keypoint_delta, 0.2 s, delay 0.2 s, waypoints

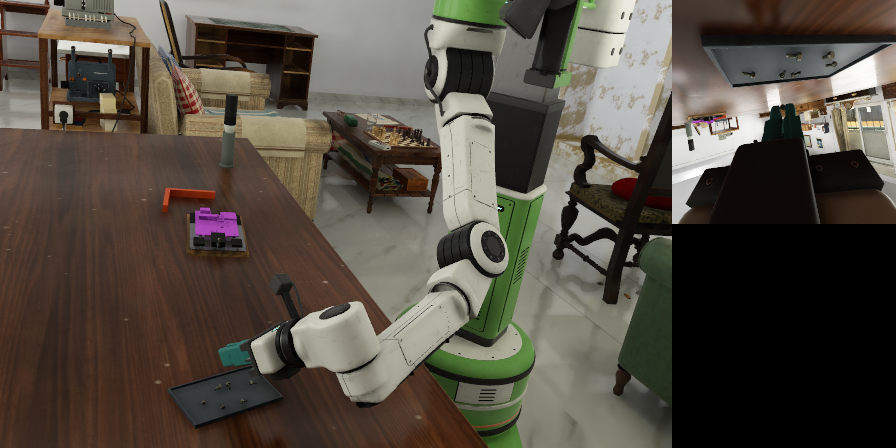R -86 572 871, -71 53 46, -55 -1 -84, 6. Base. Camera 629, 5 36 93, 99 -13 0

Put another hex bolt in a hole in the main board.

R452461572573538522569538543 B500500500
